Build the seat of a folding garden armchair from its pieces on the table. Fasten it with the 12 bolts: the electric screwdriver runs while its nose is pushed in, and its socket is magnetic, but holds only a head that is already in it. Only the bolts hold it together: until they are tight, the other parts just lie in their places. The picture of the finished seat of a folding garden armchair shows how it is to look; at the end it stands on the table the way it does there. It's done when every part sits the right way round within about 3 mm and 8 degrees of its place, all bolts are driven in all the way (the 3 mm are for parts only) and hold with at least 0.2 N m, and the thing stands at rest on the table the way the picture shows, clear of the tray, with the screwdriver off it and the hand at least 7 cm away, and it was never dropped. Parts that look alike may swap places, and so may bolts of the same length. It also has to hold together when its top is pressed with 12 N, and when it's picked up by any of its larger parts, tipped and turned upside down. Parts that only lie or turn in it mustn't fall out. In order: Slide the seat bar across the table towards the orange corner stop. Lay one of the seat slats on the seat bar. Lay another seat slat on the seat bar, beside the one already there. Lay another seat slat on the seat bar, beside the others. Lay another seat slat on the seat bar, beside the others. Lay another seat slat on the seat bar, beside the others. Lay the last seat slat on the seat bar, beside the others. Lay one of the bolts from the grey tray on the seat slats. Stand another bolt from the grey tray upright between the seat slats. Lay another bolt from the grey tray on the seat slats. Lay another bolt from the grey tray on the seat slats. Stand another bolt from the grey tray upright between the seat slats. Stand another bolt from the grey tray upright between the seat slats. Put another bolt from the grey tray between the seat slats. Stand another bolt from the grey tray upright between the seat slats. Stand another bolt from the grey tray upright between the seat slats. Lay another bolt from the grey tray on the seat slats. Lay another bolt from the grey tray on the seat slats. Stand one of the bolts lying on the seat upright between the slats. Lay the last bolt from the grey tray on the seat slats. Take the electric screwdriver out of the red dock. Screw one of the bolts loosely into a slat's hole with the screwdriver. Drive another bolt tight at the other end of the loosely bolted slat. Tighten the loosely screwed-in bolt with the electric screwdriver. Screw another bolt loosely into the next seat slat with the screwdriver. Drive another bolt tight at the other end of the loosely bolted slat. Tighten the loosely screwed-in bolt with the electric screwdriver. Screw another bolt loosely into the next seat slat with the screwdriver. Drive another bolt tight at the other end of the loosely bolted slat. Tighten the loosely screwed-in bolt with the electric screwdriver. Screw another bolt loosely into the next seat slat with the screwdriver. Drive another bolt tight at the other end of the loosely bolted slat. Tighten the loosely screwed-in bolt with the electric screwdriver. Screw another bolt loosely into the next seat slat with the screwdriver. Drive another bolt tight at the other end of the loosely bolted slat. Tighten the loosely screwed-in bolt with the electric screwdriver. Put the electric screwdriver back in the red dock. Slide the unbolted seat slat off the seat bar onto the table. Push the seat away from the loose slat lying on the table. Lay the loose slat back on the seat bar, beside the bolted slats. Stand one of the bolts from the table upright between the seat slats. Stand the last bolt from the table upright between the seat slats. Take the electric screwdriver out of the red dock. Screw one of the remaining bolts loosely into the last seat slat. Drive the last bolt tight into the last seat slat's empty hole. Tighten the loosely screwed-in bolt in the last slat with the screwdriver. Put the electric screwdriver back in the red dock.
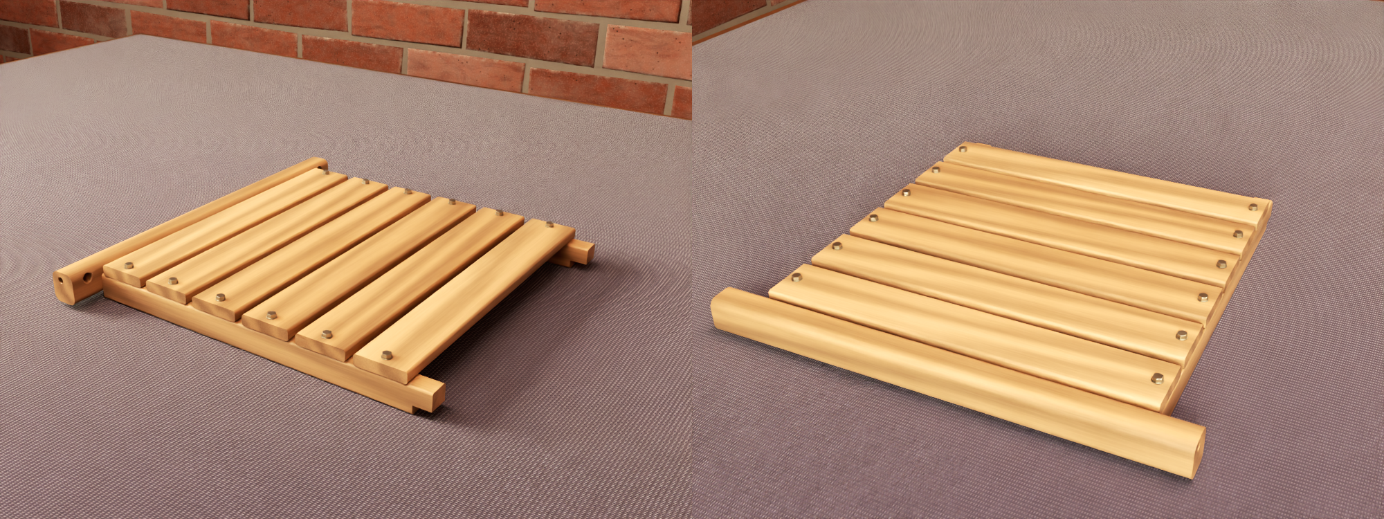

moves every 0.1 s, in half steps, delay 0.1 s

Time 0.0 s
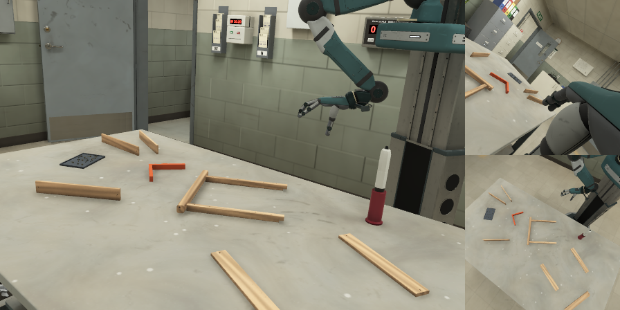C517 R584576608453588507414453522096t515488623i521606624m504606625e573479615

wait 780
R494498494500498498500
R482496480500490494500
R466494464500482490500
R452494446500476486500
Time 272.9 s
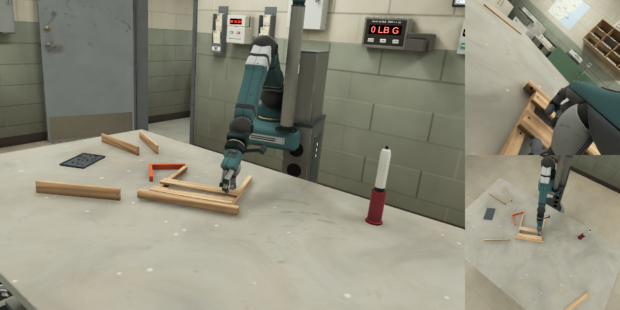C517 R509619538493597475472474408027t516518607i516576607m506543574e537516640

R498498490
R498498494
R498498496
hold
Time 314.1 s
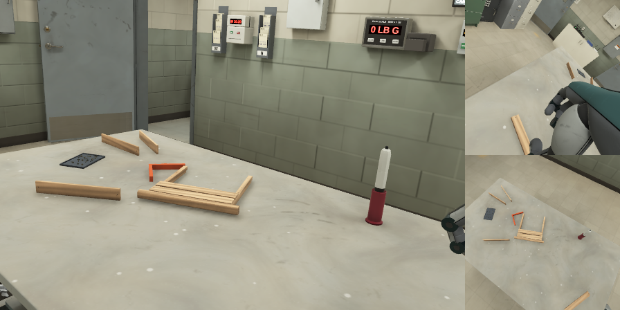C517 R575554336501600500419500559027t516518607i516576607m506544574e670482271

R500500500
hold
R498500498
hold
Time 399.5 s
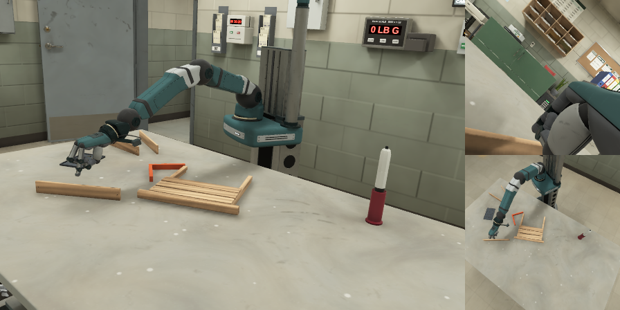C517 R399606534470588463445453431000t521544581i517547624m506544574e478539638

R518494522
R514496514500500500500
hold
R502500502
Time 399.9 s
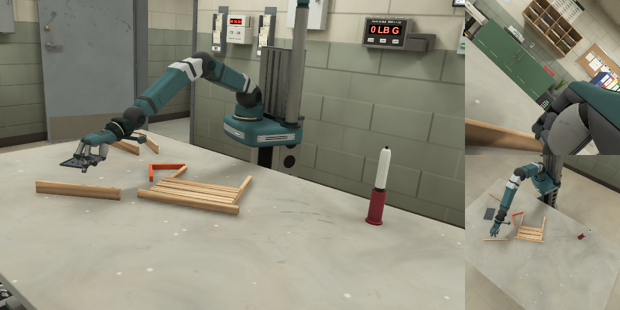C517 R402605538470588463445452431000t521544581i517547624m506544574e480533640

hold
hold
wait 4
R498500498
R494508482
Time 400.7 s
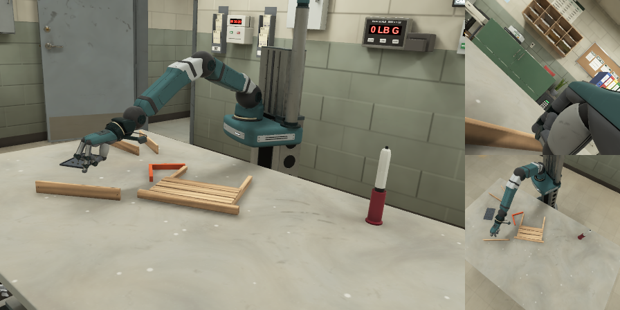C517 R402605538470588463445453431000t521544581i517547624m506544574e480532641

R486518464500498500500
R482532454
R480540454
R486540474
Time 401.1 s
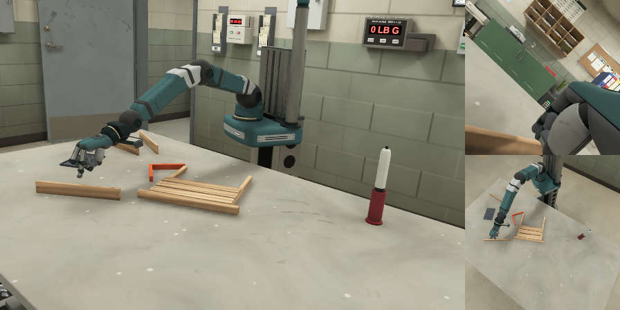C517 R399610531471588463445453431000t521544581i517547624m506544574e477547636

R496536496
R502518514
R504506520
R502500518
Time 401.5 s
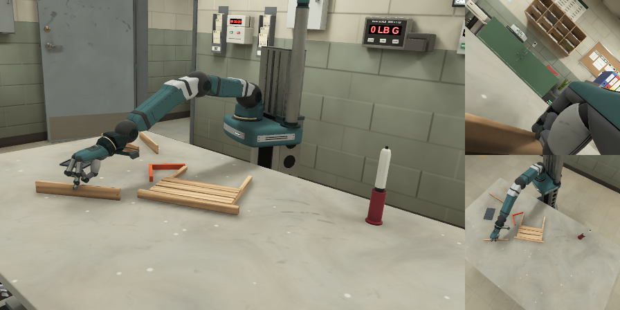C517 R398616529471588463446453431000t521544581i517547624m506544574e477550636

R502502514500502500500
R500500508
R500500504
R500500502500500500500
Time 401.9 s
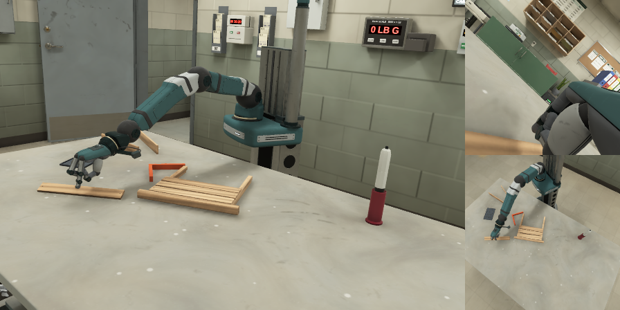C517 R398616532470588463445452431000t521544581i517547624m506544574e477546637

hold
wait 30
R500498500
R498486502
R496470504
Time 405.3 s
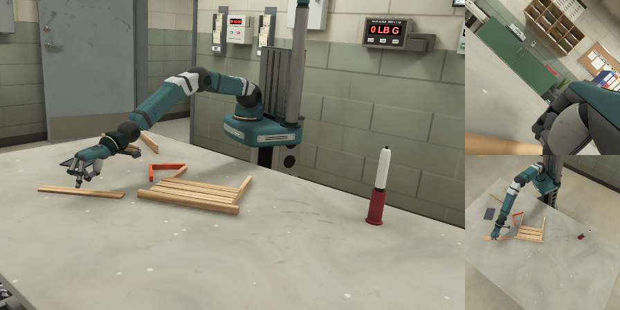C517 R398615533470588463445452431000t521544581i517547624m506544574e477545637

R482464504500502500500
R464470504500504500500
R460484502500504500500
R468490502498504500500
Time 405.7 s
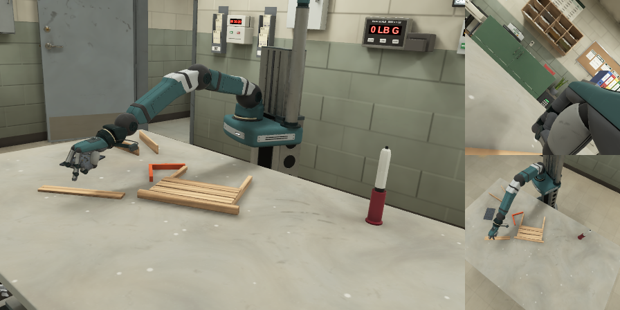C517 R395610533470588463444452432000t521544581i517547624m506544574e476545638

R482494502
hold
hold
hold
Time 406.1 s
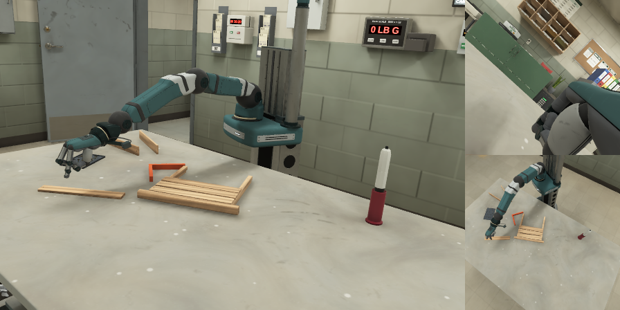C517 R390608533469588463443452434000t521544581i517547624m506544574e474548638

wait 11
R500512496
R502534492
R502548490
R500548490
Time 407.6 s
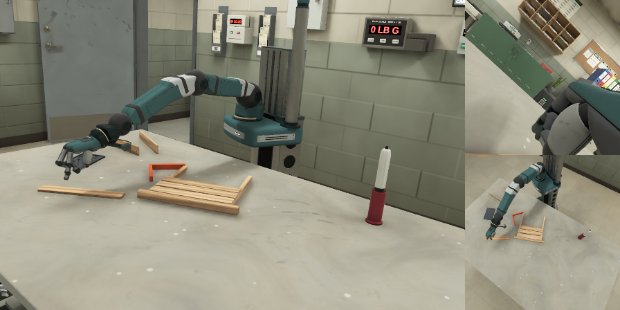C517 R390611533469588463443452433000t521544581i517547624m506544574e474551637

R500542496
R500538500
R500524510
R500510522
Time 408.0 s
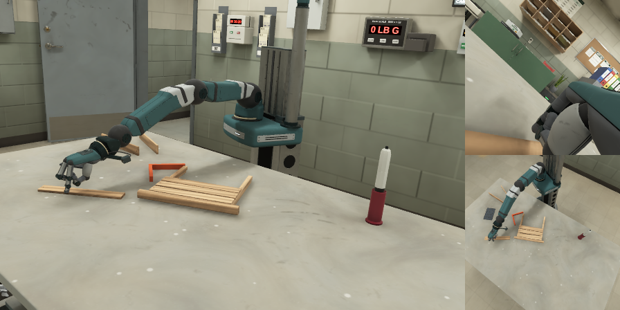C517 R390620532469588463443452433000t521544581i517547624m506544574e474559636

R502502538500502500500
R502502552500504500500
R504500562502504500500
R510500568502504500500
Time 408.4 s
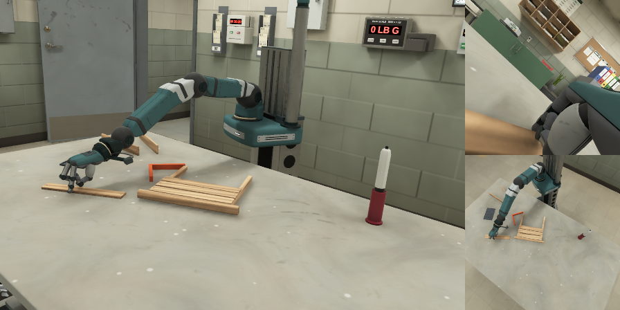C517 R391622538468587463442451434000t521544581i517547624m506544574e473550638

R516498562500504500500
R518500554500504498500
R514502544
R512500532
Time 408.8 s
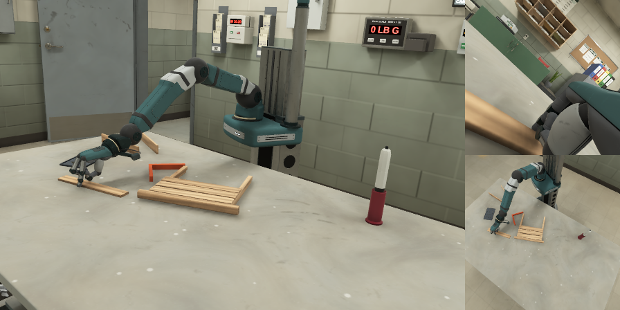C517 R394622552467588465440452436000t521544581i517547624m506544574e474536643

R508500518
R504500508500500500500
R500500502
hold
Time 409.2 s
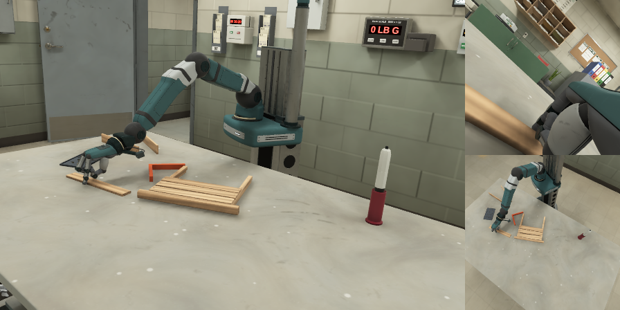C517 R395622556467588465440452437000t521544581i517547624m506544574e474534644

hold
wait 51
R500498500
R498486498
R496472496
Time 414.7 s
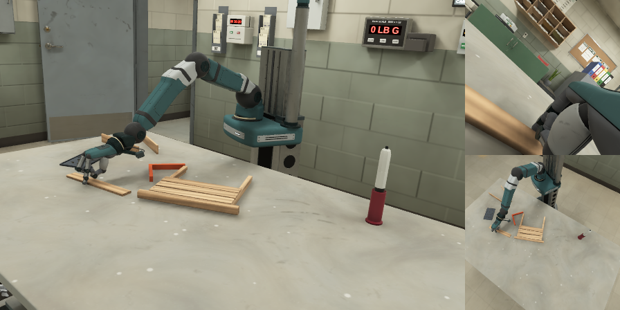C517 R395622556467588465440452437000t521544581i517547624m506544574e474534644

R494458496
R496454496
R498460496
R498472496
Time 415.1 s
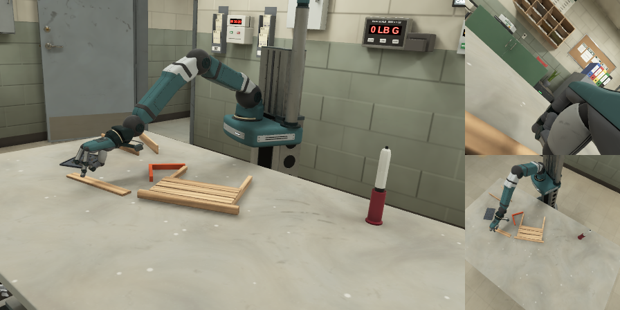C517 R394614555467588465440452437000t521544581i517547624m506544574e475530646

R498486498
hold
hold
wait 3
Rt500501507i499510503
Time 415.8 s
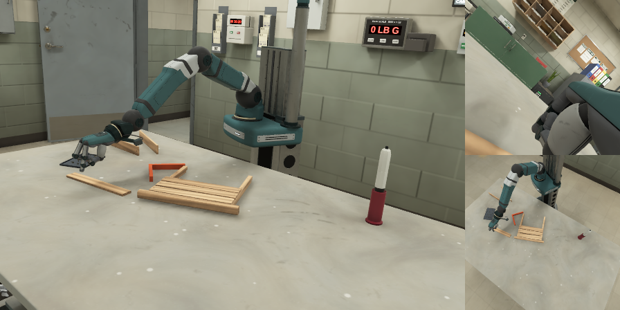C517 R394611554467588465440452437000t521544581i517547624m506544574e476528646

Rt498494527i497529505
Rt496470542i497547502
R500498500t495447534i499547497
Rt496452517i500533495
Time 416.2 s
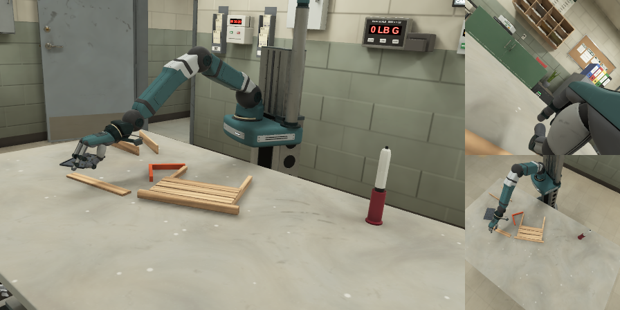C517 R394611554467588465440452437032t517519622i515589628m506544574e476528646

Rt498470502
Rt499488499
Rt500495499
hold
